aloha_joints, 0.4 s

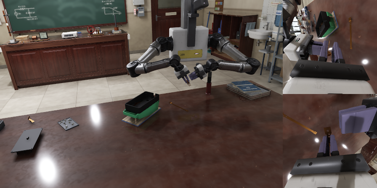R joints 61 45 -63 123 85 -77 -109, 429 -108 216, 1 50 -87, 0 87 50, 7. L joints 62 32 -77 123 75 -40 -97, 386 -63 223, 0 -87 -49, 2 49 -87, 15. Torso joints 313. Base. Camera 1873 -471 779, -91 2 -41, 5 100 -6
[1.074, 0.563, -1.337, 2.149, 1.304, -0.700, -1.692, 0.16, 1.067, 0.792, -1.092, 2.146, 1.484, -1.346, -1.900, 0.08, 0.313, 0.000, 0.000, 0.000]

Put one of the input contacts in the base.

[1.087, 0.612, -1.322, 2.175, 1.362, -0.701, -1.727, 0.16, 1.058, 0.904, -1.082, 2.173, 1.495, -1.385, -1.858, 0.00, 0.313, 0.000, 0.000, 0.000]
